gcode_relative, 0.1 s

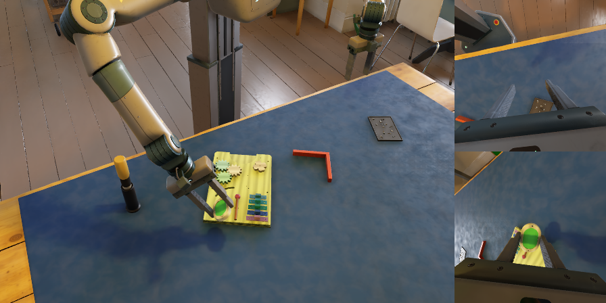R 422 -614 893, 44 29 -85, -55 -66 -52, 51. L 426 248 908, 0 0 -100, 43 90 0, 82. Base. Camera 849 -1100 1736, -46 56 -69, 77 63 0

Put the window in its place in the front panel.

T1 G91 G1 X-4.6 Y3.8 Z-4.6 A-3.6 B0.8 C5.0 S41.5
